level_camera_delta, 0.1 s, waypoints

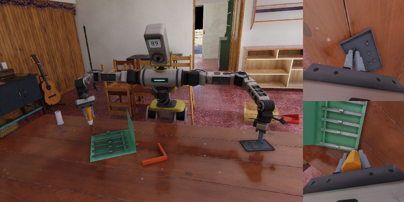R -418 506 1075, 16 96 -22, -78 -1 -62, 33. L 568 633 916, 0 100 1, -63 0 -78, 8. Base. Camera 1417, -2 37 93, 100 6 0

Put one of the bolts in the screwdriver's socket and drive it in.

R500500500501500500490 L500500500500501500501 B500500500
